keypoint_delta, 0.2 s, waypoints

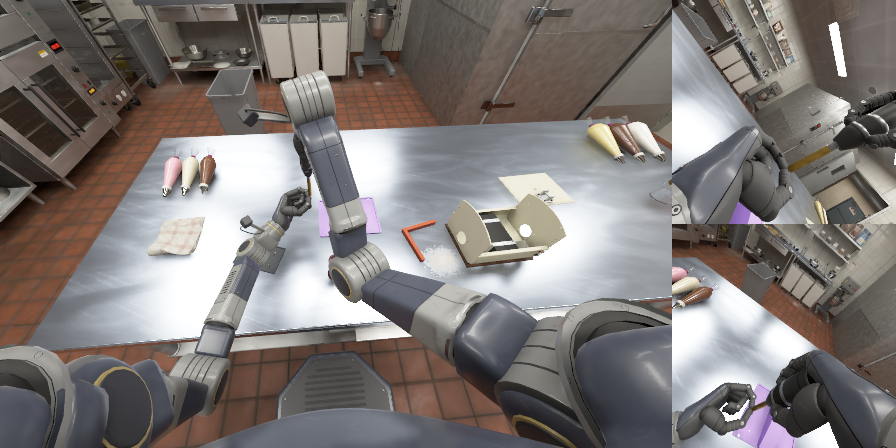R -76 364 462, -5 100 2, -8 -2 100, 27, tips 16 28 123, 24 69 125, 6 71 125, -10 43 56, -21 42 51. L -71 494 469, 94 -22 26, 27 1 -96, 0, tips 18 -39 106, 19 -51 108, 7 -45 63, -10 -43 56, -22 -41 51. Base. Camera 672, 0 80 59, 100 0 0

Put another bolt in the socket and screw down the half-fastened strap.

R500499500499500515501501485t502530488i498488497m500483493r499500500l501499500 L500506501501500500501500500t501497498i501503498m500501501r500501502l500500500
